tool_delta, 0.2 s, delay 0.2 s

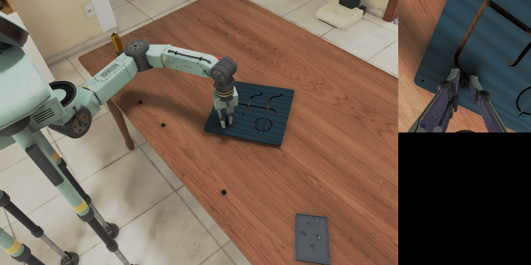R -2 974 881, -1 100 -1, 98 2 17, 17. Base. Camera 1014, -8 76 65, 99 11 0

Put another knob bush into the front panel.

R500500502500500500515 B500500500
